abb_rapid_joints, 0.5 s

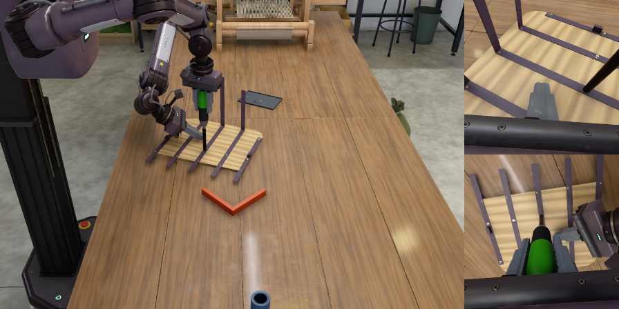R joints 108 9 -119 97 -62 15 110, 448 -8 930, 0 0 -100, -92 39 0, 30. L joints 69 22 -130 107 -5 -82 -46, 428 58 785, 79 5 -61, 6 -100 -1, 0. Torso joints 751. Base. Camera 532 -1312 1655, 0 82 -57, 100 0 0
T_ROB_R: MoveAbsJ [108.3,9.0,-119.0,96.7,-62.1,14.7,109.7], vmax, fine, tool0;
T_ROB_R: g_MoveTo 30.0;
T_ROB_L: MoveAbsJ [68.6,22.0,-130.2,107.2,-5.2,-82.5,-45.8], vmax, fine, tool0;
T_ROB_L: g_MoveTo 0.0;
Set_torso [750.5];
Set_base [0.0,0.0,0.0];

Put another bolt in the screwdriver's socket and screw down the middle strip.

T_ROB_R: MoveAbsJ [108.0,9.0,-119.3,96.6,-61.9,14.4,109.7], vmax, fine, tool0;
T_ROB_R: g_MoveTo 0.0;
T_ROB_L: MoveAbsJ [68.5,22.0,-130.2,107.1,-5.3,-82.3,-45.9], vmax, fine, tool0;
T_ROB_L: g_MoveTo 0.5;
